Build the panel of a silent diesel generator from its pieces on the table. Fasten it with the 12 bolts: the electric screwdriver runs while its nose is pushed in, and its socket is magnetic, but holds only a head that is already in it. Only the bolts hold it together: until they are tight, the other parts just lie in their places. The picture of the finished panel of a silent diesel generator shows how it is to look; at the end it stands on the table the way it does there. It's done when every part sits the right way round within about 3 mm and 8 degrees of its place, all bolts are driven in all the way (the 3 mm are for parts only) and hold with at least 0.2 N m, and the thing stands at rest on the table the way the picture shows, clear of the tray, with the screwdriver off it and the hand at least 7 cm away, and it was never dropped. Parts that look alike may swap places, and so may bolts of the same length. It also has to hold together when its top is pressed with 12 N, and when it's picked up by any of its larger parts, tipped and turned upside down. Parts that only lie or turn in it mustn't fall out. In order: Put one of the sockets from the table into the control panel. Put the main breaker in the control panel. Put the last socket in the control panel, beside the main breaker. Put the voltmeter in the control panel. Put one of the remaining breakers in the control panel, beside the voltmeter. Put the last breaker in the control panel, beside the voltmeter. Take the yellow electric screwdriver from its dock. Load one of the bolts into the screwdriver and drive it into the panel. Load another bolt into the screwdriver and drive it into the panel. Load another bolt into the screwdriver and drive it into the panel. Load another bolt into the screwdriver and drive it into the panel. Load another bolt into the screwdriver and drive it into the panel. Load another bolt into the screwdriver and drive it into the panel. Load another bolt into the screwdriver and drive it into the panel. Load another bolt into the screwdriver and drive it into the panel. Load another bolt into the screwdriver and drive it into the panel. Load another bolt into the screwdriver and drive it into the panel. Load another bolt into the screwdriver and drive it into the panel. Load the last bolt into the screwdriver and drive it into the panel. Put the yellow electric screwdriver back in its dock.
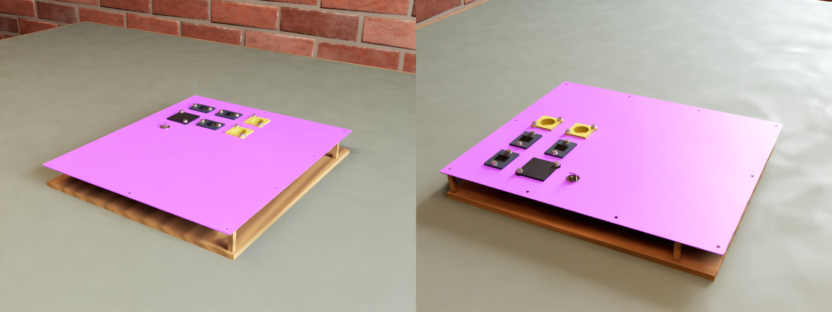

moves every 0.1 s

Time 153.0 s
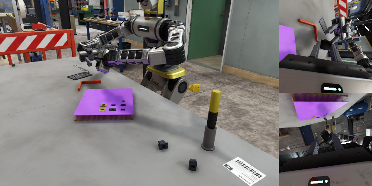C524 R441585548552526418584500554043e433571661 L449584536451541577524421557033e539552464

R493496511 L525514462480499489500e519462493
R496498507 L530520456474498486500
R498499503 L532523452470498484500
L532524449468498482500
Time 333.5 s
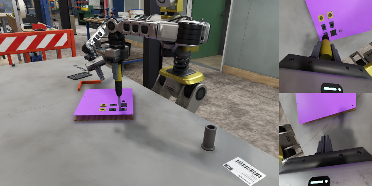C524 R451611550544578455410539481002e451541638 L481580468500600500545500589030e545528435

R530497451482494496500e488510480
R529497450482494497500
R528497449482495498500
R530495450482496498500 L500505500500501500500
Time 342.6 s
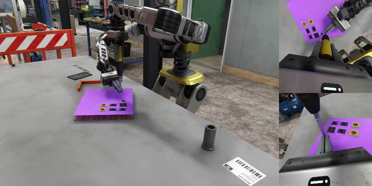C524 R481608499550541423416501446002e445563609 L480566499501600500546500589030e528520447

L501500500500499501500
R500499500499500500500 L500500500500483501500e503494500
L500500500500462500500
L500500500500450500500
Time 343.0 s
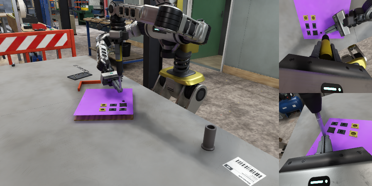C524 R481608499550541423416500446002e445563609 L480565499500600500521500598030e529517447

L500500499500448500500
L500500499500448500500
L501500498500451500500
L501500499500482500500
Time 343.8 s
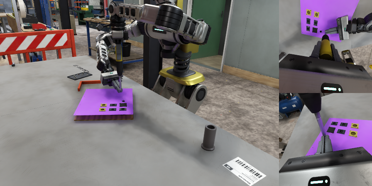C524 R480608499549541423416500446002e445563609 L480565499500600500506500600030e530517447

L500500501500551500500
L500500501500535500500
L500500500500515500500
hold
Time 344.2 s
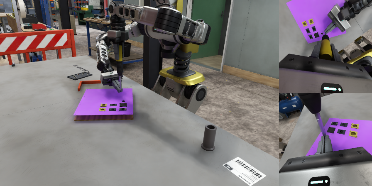C524 R481607499550541423416500446002e445563609 L480565499500600499546500589030e529519447

hold
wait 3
L500500500501498500500
L500499500501483500500
L500499500500463500500
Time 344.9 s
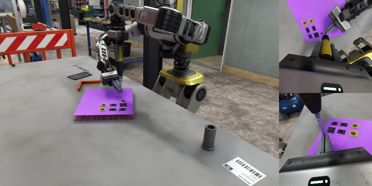C524 R481608499550541423416500446002e445563609 L480565499500600500537500593030e529519446

L500499500500451500500
L500500499500448500500e504490500
L500500499500447501500
L501500499500450500500
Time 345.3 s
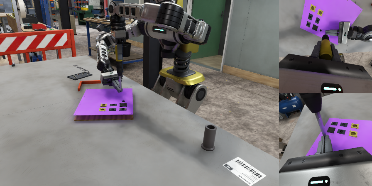C524 R480607499550541423416500446002e445563609 L480565498500600500474500597030e530515447

L500500500500482500500
L500499501500523500500
L500499501500547500500
L500499501501552500500
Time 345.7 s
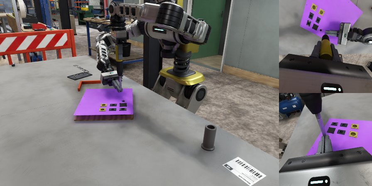C524 R480607499550540423416500446001e445563609 L480566499500600500478500598030e530516447

L500499500501552500500
L501499501501551500500e499505499
L501499501500535500500
L500499501500515500500
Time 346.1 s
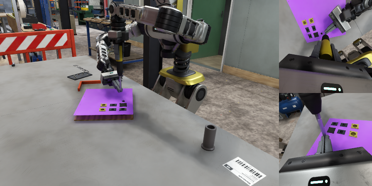C524 R481607499550540423416500446001e445563609 L480566499500600500543500590030e529519446

L500499500
hold
hold
hold
R500501500500500500514
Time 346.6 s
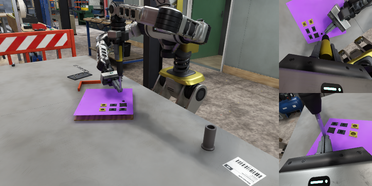C524 R480607499550540423416500446001e445563609 L480566499500600500546500589030e529519446

R500501500500500500511
R500500500
hold
hold
hold
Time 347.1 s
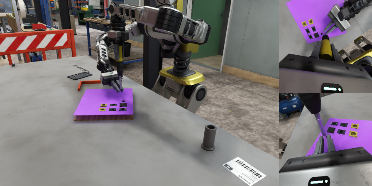C524 R480607499550540423416500446012e445564609 L480566499500600500546500589030e529519446

hold
L500496500
L500493500
L500490500
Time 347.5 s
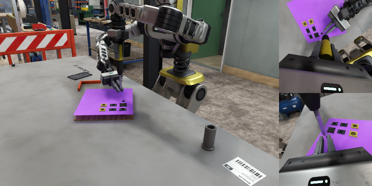C524 R480607499550540423416500446012e445564609 L480564499500600500546500589030e529518446

L500490500
L499495496
L498501490
L498505479
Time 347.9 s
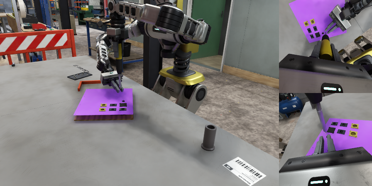C524 R480607499550540423416500446012e445564609 L480563496500600500546500589030e530518446

L497508470
L496512462
L495515458
L495516458
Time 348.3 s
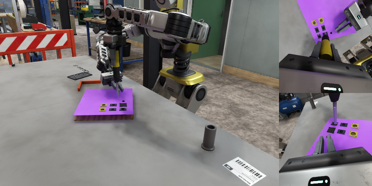C524 R480607499550540423416500446012e445563609 L478568482500600500546500589030e536522440

L496515463
L497514473
L498512482
L499508491
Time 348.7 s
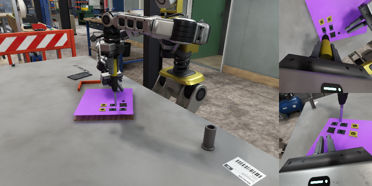C524 R480607499550540423416500446012e445563609 L476575469500600500546500589030e541526437

L499504496
hold
hold
hold
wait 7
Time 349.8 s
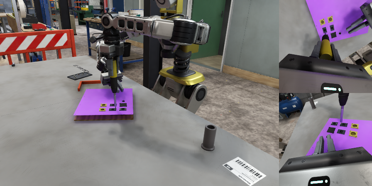C524 R480607499550540423416500446012e445564609 L476575468500600500546500589030e541527437

hold
hold
hold
hold
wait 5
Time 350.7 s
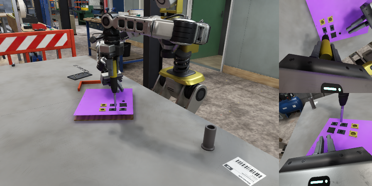C524 R480607499550540423416500446012e445564609 L476575468500600500546500589030e541527437

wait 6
R500500500500500500497
R497501504502500501506 L500500500
R493501510504501501500
R487501522508501501500e495478514 L500501500
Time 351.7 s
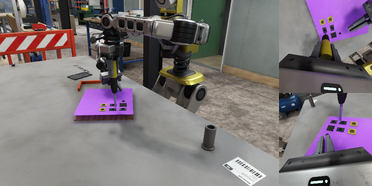C524 R479608501549543424416501446008e444561611 L476576468500600500546500589030e541527437

R481502534511501501500
R475502542514502502500 L500501500
R472503548516503502500
R471504549517503502500 L500501500
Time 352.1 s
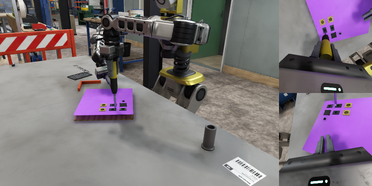C524 R468609520545560434413510451008e444550622 L476576468500600500546500589030e541528437

R471504549518503503500
R471504549518504503500e509477525 L499500500
R471503550517504503500
R470503550517505504500 L500500501
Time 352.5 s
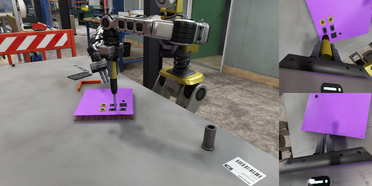C524 R456610541538577448410518460008e449541633 L476577468500600500546500589030e541527437

R469503551517505505500 L501500502
R469502552517505505500 L501499500
R470503552516505504500 L500499499
R470504552516505505500 L500499499
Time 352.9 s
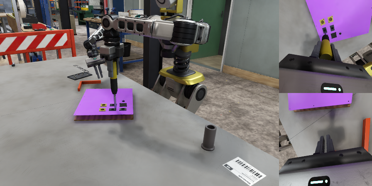C524 R445611560530588463407520470008e455538643 L476577468500600500546500589030e541528437

R470505552516506506500 L502499500
R470504553516506506500 L501499500
R471503554516506506500 L499499500
R469502554516506507500 L499500500
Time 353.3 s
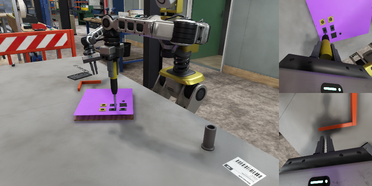C524 R431613586519597484403517485008e461537649 L476577468500600500546500589030e541528437

R468502554516506507500 L499501500
R468501554515507508500 L500501500
R469502552515507508500
R471503548514506508500
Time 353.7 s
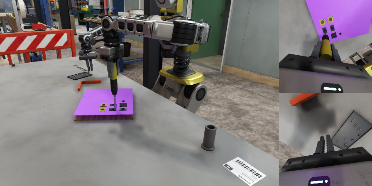C524 R420613605509600501400509496008e464537653 L476578468500600500546500589030e541528437

R472504542513505507500
R478508532509504506500
R486513521506503504500
R493513511
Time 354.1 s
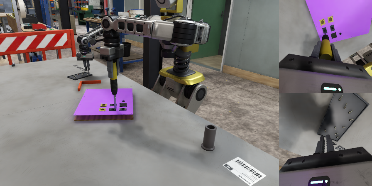C524 R410617620502599515400501504008e464538653 L476578468500600500546500589030e541528437

R497510503502500501500
R500506500
hold
R500500500
hold
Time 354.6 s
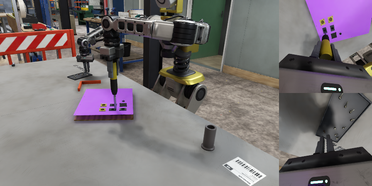C524 R410619620501599516400500504008e463538652 L476578468500600500546500589030e541528437

hold
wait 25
R500501500 L500501500
R500503499 L500504500
R501506499 L500505500
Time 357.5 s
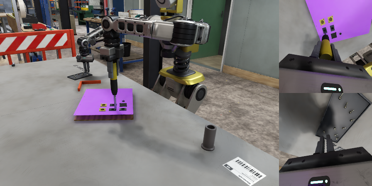C524 R410620620501599516400500503008e463538651 L476578468500600500546500589030e541528437

R501509499 L500506501
R500510500 L500506501
R500509500
R500506500
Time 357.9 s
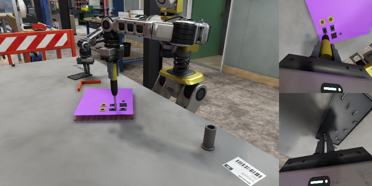C524 R410624620501599516400500503008e462539651 L476579468500600500546500589030e541528437

R499503499
R499502499
hold
R500500500
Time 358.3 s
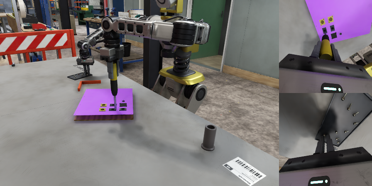C524 R410625620501599516400500504008e461539650 L476579468500600500546500589030e541528437

R500500500500500500492
hold
hold
hold
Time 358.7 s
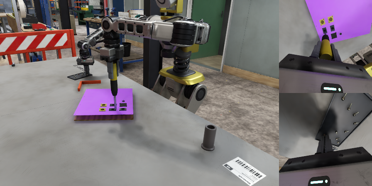C524 R410625620501599516400500504002e461539650 L476579468500600500546500589030e541528437

hold
hold
R500499500 L500504500
R500495500
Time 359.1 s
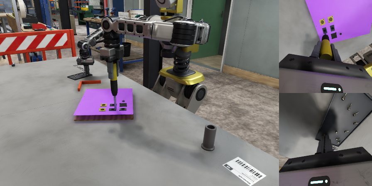C524 R410625620501599516400500504002e462539650 L476579468500600500546500589030e541528437

R500488499 L500505500
R500479496499500500500
R503475490497500498500
R508477480495498496500
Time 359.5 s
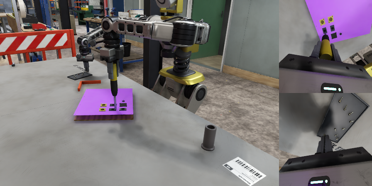C524 R411617618502599514400501504002e463538652 L476579468500600500546500589030e541529437

R514483468492497494500
R520491458489496492500
R523497451487495490500
R524501447486495490500
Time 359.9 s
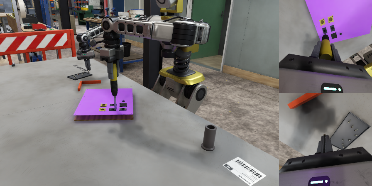C524 R418612602512599500401512497002e461538650 L476579468500600500546500589030e541529437

R524501446485495490500
R524500446485495491500e488500486
R524499447485495491500 L500504500
R524498447484495491500
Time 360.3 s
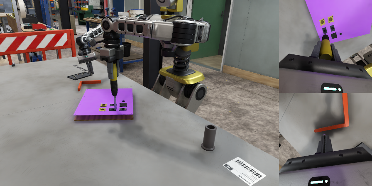C524 R427612581524596483403522487002e456538644 L476579468500600500546500589030e541528437

R524498448484496492500 L500505500
R523498448484496492500e488505483
R523498448484496493500
R523498447483496493500
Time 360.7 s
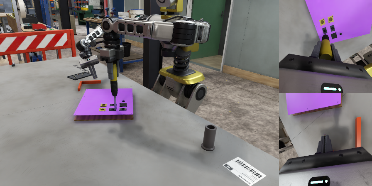C524 R438611556538584462408529473002e451541637 L476579468500600500546500589030e541528437

R525498447483496493500 L500504500
R524498447483497494500e489513477
R523497448483497494500
R522496449483497494500 L500504500
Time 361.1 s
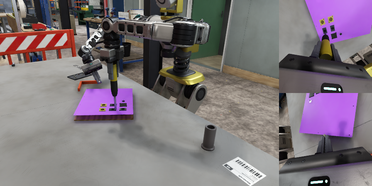C524 R449610534548569445413529461002e446547627 L476579468500600500545500589030e541529437

R522497449483498494500
R522497449483498494500
R521497450483498495500 L500505500
R518497454484499496500
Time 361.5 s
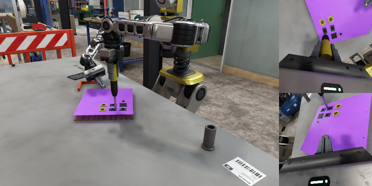C524 R457608515555551434417526452002e444558615 L476579468500600500546500589030e541529437

R515498462487500497500e502521476
R511499473491500498500
R507499483495500498500
R503499492497500499500
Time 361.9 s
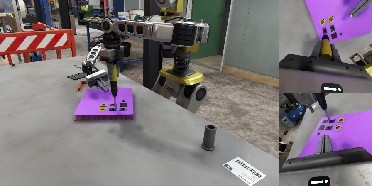C524 R463608499557537427418521447002e445565607 L476580468500600500546500589030e541529437

R501500498499500500500
hold
hold
hold
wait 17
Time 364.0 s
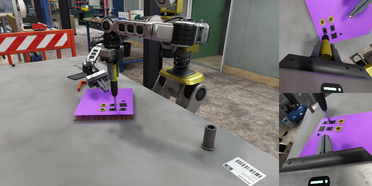C524 R463607499557536426418521447002e445565607 L476580468500600500546500589030e541529437

L500502500
L500499500
L500495500
L501492500
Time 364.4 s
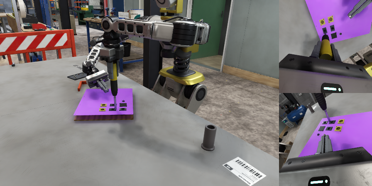C524 R463608499557536426418521447002e445565607 L476579468500600500546500589030e541529437

L500489501
L500488502
L497488507
L494484514
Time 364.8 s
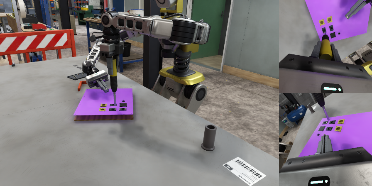C524 R463608499557536426418521447002e445565607 L476574470500600500546500589030e540527437

L490479524
L486477534
L484478541
L483480545
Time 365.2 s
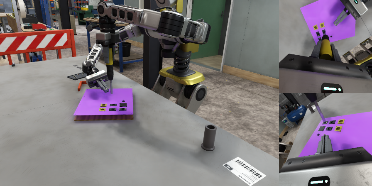C524 R463608499557536426418521447002e445565607 L470565485500600500546500589030e531522444

L485485541
L488490533
L492496521
L496500511
